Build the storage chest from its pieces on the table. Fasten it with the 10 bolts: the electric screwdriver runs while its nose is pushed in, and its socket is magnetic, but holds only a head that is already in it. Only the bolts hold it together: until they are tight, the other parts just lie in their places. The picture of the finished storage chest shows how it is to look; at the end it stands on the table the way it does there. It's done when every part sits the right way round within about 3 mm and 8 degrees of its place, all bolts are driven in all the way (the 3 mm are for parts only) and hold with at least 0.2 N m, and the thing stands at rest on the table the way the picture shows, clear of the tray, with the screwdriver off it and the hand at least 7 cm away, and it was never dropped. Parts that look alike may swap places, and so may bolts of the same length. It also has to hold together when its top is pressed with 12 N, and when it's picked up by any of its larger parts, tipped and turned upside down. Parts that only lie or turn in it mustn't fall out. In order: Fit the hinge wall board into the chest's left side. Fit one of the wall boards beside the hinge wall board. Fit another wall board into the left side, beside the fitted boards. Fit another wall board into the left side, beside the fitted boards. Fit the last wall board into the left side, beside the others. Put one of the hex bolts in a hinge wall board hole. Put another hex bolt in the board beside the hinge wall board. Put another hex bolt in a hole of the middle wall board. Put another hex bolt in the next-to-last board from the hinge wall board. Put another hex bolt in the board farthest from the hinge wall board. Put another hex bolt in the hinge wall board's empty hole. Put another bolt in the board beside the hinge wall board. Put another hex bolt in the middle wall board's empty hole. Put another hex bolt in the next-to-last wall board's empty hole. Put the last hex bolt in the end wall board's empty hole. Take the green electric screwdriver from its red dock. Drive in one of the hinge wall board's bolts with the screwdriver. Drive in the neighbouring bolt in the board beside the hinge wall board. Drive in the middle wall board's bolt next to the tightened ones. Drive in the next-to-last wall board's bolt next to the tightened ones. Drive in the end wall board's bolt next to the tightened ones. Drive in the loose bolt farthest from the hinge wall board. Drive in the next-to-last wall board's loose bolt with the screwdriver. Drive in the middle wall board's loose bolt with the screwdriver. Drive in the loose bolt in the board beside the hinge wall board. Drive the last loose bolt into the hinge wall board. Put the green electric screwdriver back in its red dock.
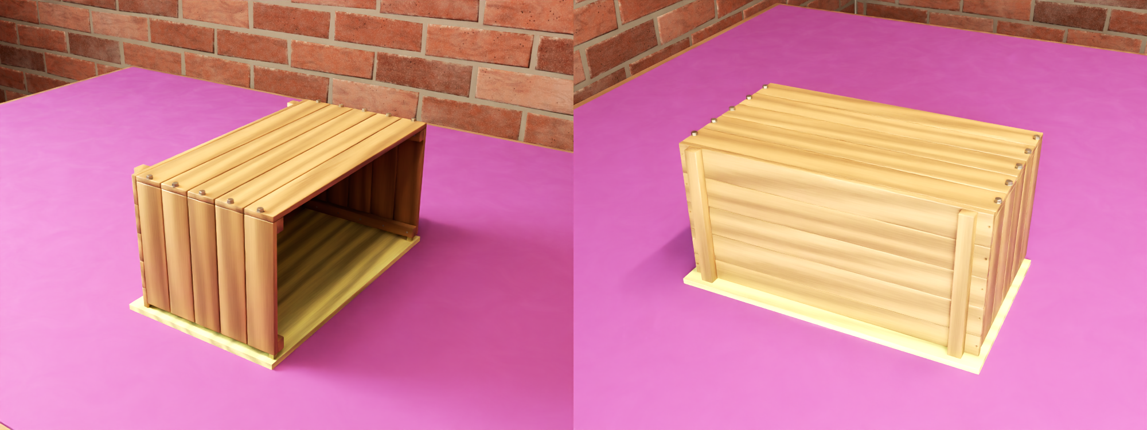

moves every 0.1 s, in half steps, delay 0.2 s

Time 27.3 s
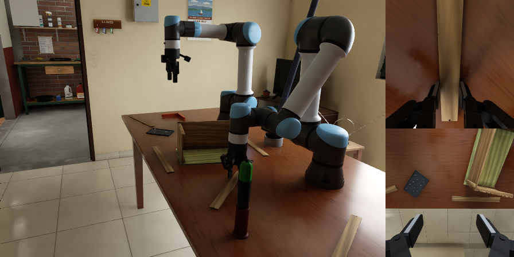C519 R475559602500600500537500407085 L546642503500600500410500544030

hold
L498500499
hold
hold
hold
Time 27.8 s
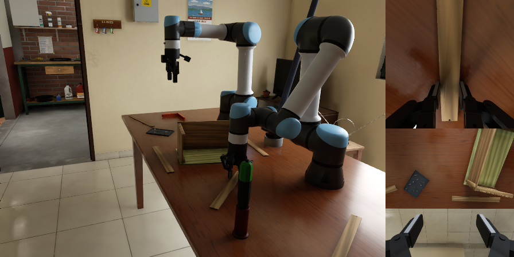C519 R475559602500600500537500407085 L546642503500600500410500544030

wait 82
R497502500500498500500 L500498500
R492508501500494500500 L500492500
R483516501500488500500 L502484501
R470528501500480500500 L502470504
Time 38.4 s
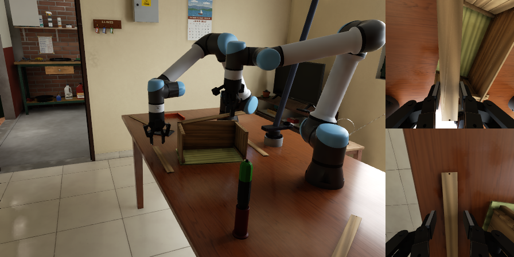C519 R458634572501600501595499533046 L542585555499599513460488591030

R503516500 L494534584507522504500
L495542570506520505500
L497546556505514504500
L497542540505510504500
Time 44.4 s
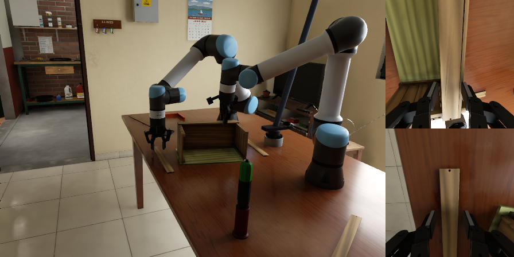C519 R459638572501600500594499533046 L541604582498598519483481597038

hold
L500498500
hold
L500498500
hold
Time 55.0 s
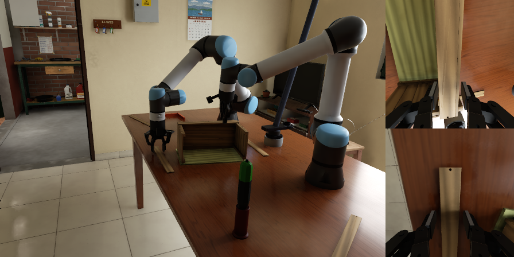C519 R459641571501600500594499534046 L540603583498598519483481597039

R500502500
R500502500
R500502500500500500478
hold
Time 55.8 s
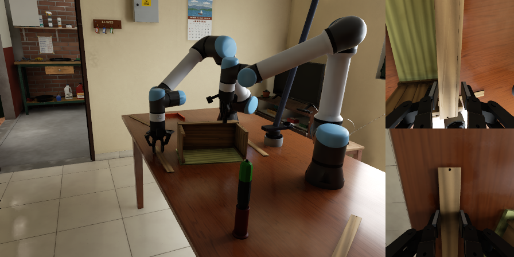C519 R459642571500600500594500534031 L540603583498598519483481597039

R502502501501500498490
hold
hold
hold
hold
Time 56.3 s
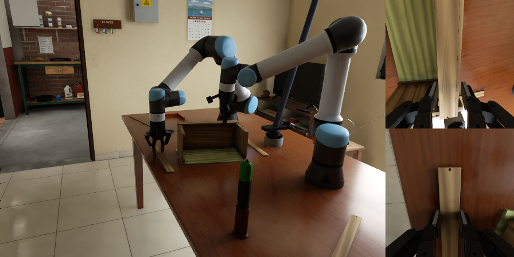C519 R459642571501600500594499534031 L540603583498598519483481597039

R500502500500500500500
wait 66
R500498500 L500500500
R500492500 L501498498
R500476500 L500494497
R500460500 L500488497
R500444500 L504482498499504502500
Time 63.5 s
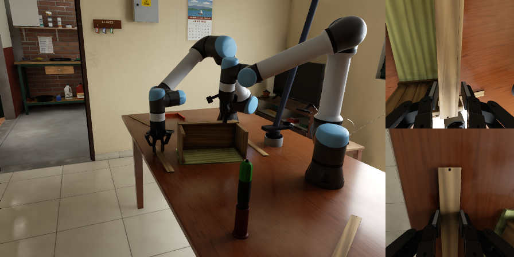C519 R459641572501600500594499534031 L540602583498598519483481597039

R501430498 L513476500499508502500
R503416497 L527472502497516503500
R503408497 L543472502495528503508
R504406498501498498500 L560478504493542505500
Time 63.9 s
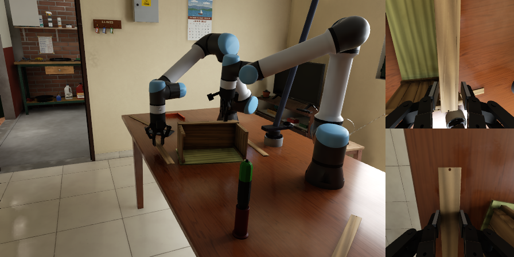C519 R459627571500600500594500534031 L542598583498598519487481597039

R506404500501494498500 L575486504492554506500
R507404501503486500500 L588494505489564507500
R506406500506476500500 L593498508489570507500
R513414498507464498500 L596502508489572507500
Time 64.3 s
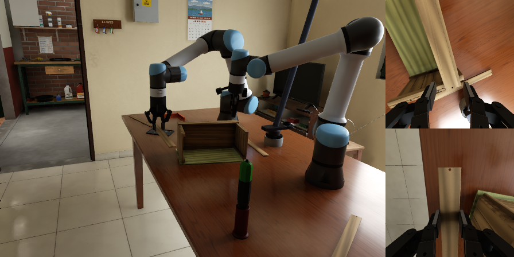C519 R460607571500600501593500537031 L557594583498599514522486597046

R525430498507454498500 L590504506490570505500
R542446497510444498500 L580512502490568502500
R558462494510438498500 L565524501490566502500
R576480491511436496500 L550542500492558501500
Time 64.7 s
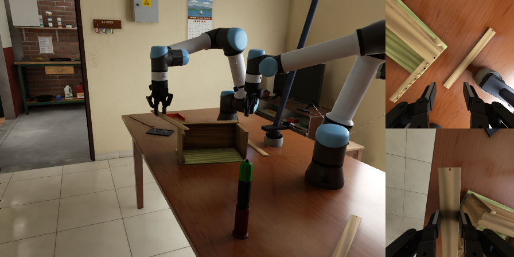C519 R464589571500600505578497563031 L577595585499600507570495572046

R590492490512434495500 L537558503493548499500
R597498491512436495500 L521574503496536499500
R597502491512438492500 L510586501497526500500
R589510492511442491500 L504588501497516500500
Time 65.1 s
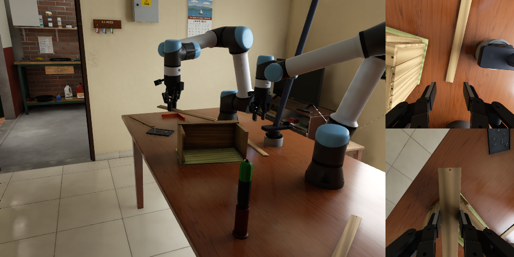C519 R482585569498599513538488592031 L587605585500600501593499538046

R575522493509448492500 L504588501
R556536496508460494500 L503582500502502501500
R539546497507472495500 L501572498
R524550500504482495500 L500558497
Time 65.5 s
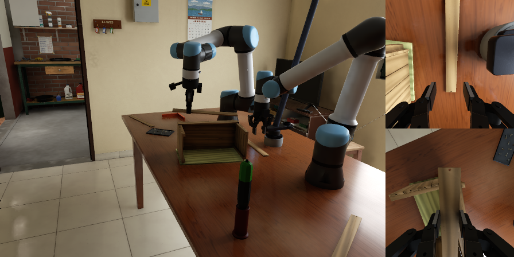C519 R501590567496598521493479598031 L588627585501600499596499527046

R513546500 L500544497
R504532498498498499500 L500528500
R498520499 L500518500
R497510500 L500510500
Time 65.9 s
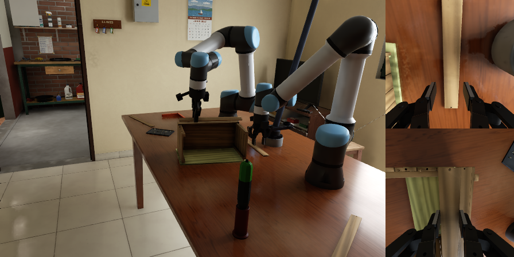C519 R505599567496597522485477596031 L588636585501600499596499527046

hold
hold
hold
hold
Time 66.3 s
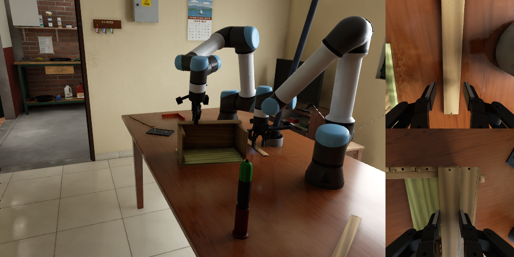C519 R504601567496598522485478596031 L588638585500600500596500528046

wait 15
R500500500500498500500
R498504499
R498506499
R500506500
R500506500499500502500
R500508500
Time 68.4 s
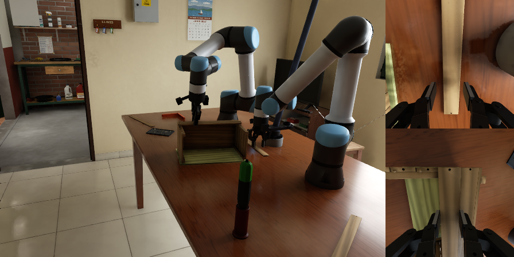C519 R504602567496598522484478596031 L588638585500600500596500528046

R500506500
R500504500
hold
R500502500
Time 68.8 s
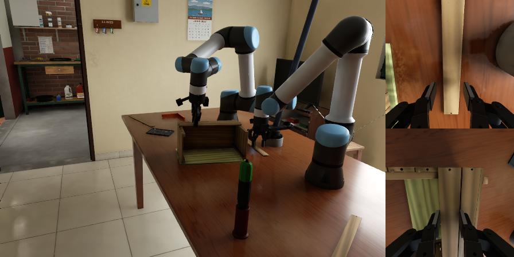C519 R504603567495598521484478596031 L588638585500600500596500528046

R500502500
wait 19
R500502500500500500515
R500502500500500500507
R500500500
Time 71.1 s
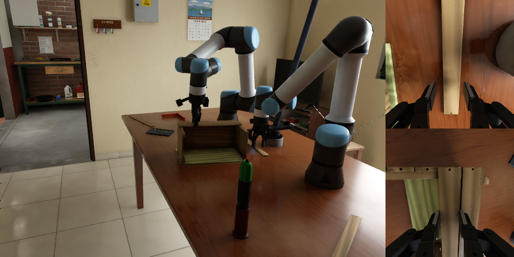C519 R504604567496598521484479596031 L588638585500600500596500528046

hold
hold
hold
R500498500
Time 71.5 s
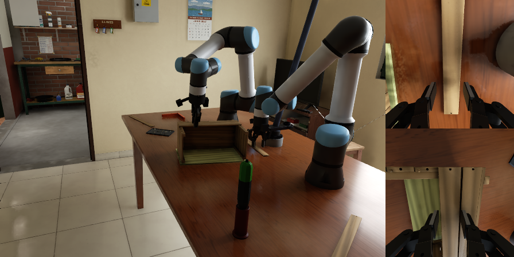C519 R504604567496598521484479596038 L588638585500600500596500528046

hold
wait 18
R499498502
R497498503
R499498504
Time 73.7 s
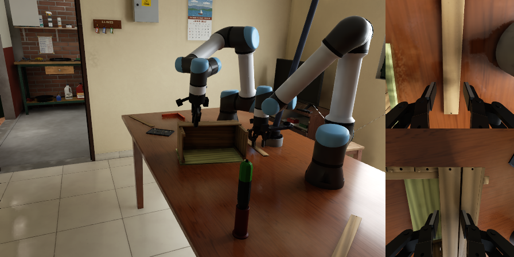C519 R504603567496598521484479596038 L588638585500600500596500528046

R499498504
R500498503
R500498503
hold
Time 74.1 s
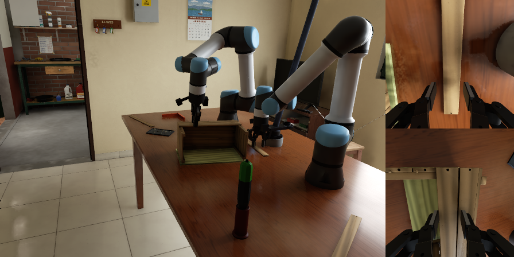C519 R504603568496598521484479596038 L588638585500600500596500528046

hold
hold
R499500502
hold
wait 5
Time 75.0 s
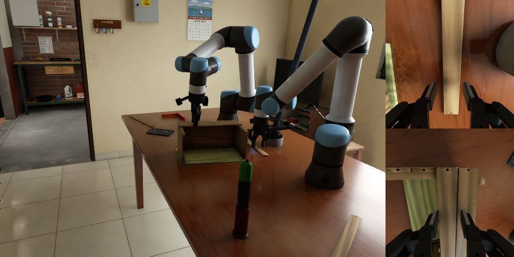C519 R504603568496598521484479596038 L588638585500600500596500528046

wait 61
L501506498
L504510498
L506512500500502500500
L504512501
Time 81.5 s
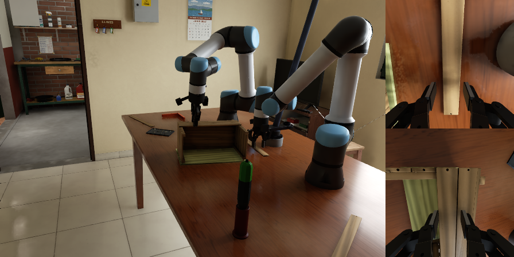C519 R504603568496598521484479596038 L589639585501600500596500528047

L500510500
L500506500
L500506500
L500506500
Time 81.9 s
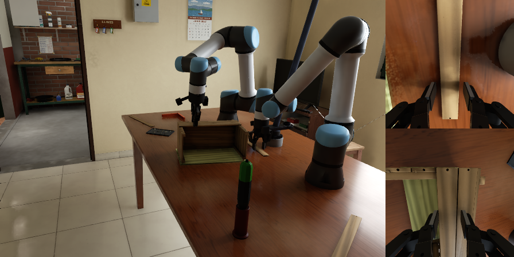C519 R504603568496598521484479596038 L589641585500600500596500527046

L500504500
L500502500
hold
L500500500500500500477
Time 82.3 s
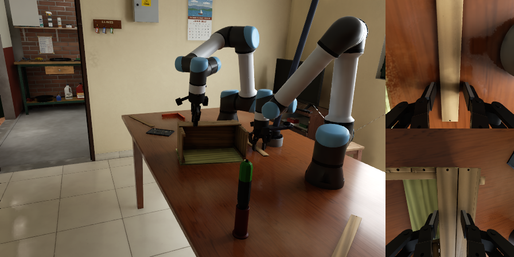C519 R504603568496598521484479596038 L589642585501600500596500527046

hold
hold
hold
hold
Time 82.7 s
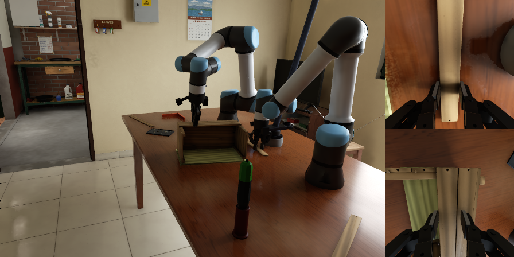C519 R504603568496598521484479596038 L589642585500600500596500527031

hold
L501502498498500499490
hold
hold
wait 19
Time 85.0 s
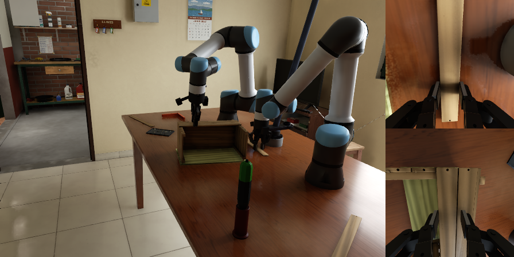C519 R504603568496598521484479596038 L589642585500600499596500527030

hold
hold
hold
hold
L500502500
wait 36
L500500500
L502494501
R500498500 L502484501
R501490498 L499470502
R500482503502502501500 L497454500
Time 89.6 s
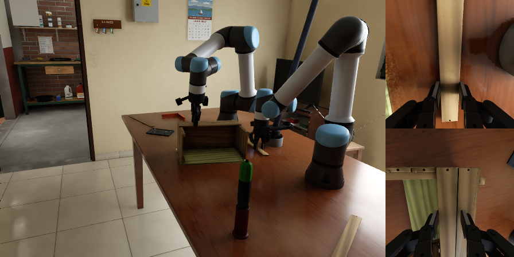C519 R504603568496598521484479596038 L589640585501600499596500527030

R495472509500510503500 L497436500
R486466520497520503500 L497422500
R476460534496534505500 L496412499500498500500
R467460551496546507500 L494410498501494498500
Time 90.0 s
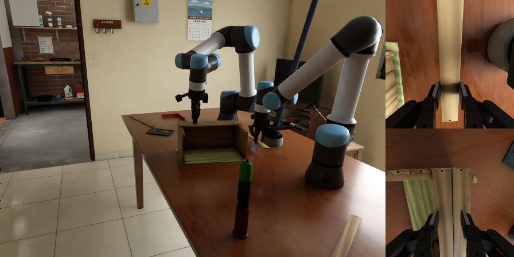C519 R502596572496598521495479598038 L589625585500600500596500527030

R458464564495558512500 L494408498501488498500
R450468573494566513500 L491410498501480498500
R447474581495572512500 L485418495501466498500
R447482581495570512508 L477432490504456498500
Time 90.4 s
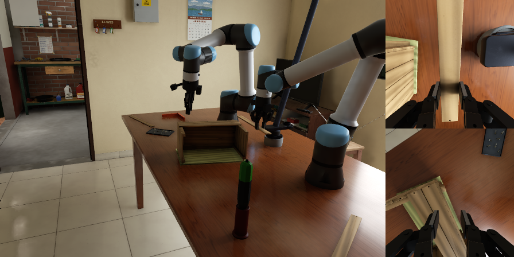C519 R492588586496598518541485590038 L587605584500600502592500539030

R448488582495570512500 L461448485507446498500
R447490584495570512500 L446466477508438497500
R447494584495570509500 L431484470508434494500
R448498585495570509500 L422494468510432495500
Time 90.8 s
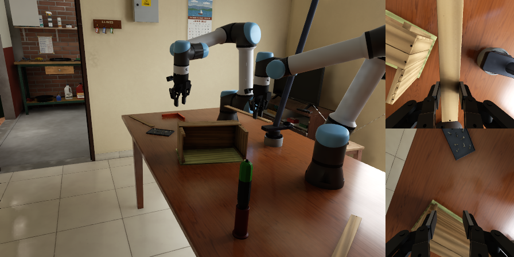C519 R482586602497599516578493562046 L579596581500600506572496569030

R446500591497572510500 L414500466510430495500
R444498589497570510500 L414502466510432495500
R444500587496572507500 L416502465508436494500
R446500585496572507500 L422504465507442495500
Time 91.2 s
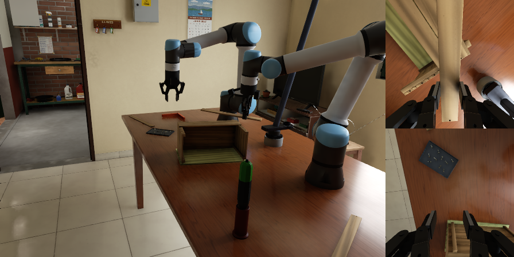C519 R470585621498599513599500512046 L561595573500599513527487595030

R446500585496572507500 L434510470507450495500
R447500586496572507500 L449516477505462497500
R447502586496574507500 L465520486504476498500
R446504585496574507500 L478520492501486498500
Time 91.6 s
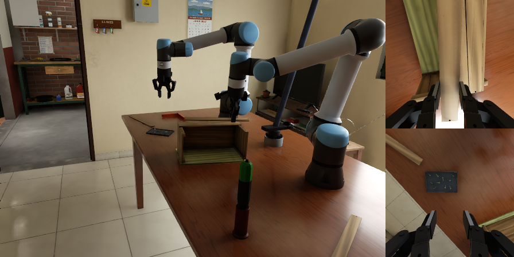C519 R458585640499600509591505458046 L547597567499598518489482598030

R445508582498570506500 L490516497
R448514576498570506500 L498512499
R452526572498572506500
R454540566497570503500
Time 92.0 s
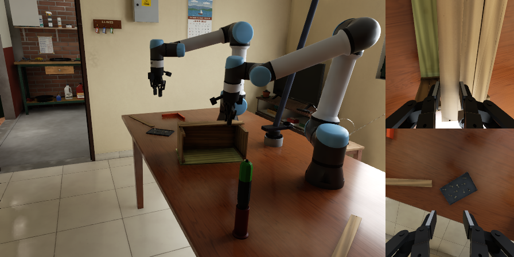C519 R447587658499600507554506416046 L544601566499598519483481597030

R459558560497570503500
R464570554497570503500
R467580551497572503500
R467584551497572503500
